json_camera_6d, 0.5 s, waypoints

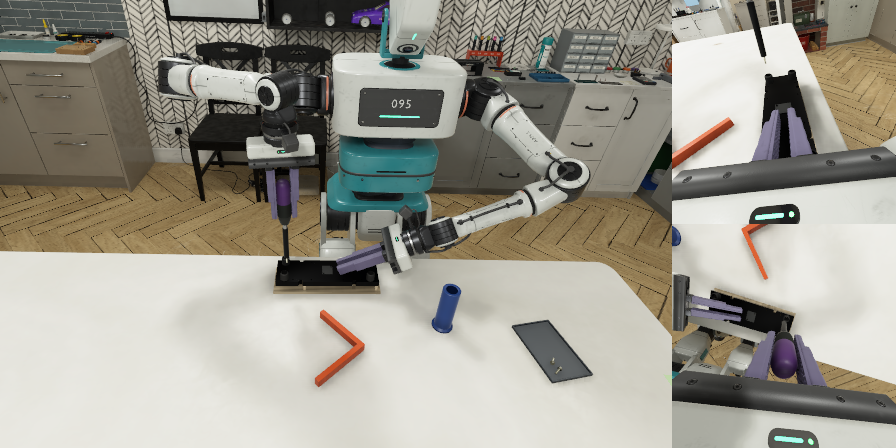R -112 -28 864, -3 82 58, -98 8 -17, 31. L 16 105 999, -92 34 20, -3 -58 82, 14. Base. Camera 718, 4 -81 -58
{"right": {"position": [-0.112, -0.028, 0.864], "rotation": [0.190, 0.572, -0.798, -0.981, 0.085, -0.172], "gripper": 0.031}, "left": {"position": [0.016, 0.105, 0.999], "rotation": [-0.388, -0.746, -0.541, -0.035, -0.575, 0.817], "gripper": 0.014}, "base": [0.000, 0.000, 0.000]}

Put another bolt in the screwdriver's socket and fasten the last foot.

{"right": {"position": [-0.123, -0.007, 0.876], "rotation": [0.124, 0.578, -0.806, -0.991, 0.039, -0.125], "gripper": 0.021}, "left": {"position": [0.017, 0.107, 1.001], "rotation": [-0.390, -0.743, -0.544, -0.040, -0.576, 0.816], "gripper": 0.014}, "base": [0.000, 0.000, 0.000]}
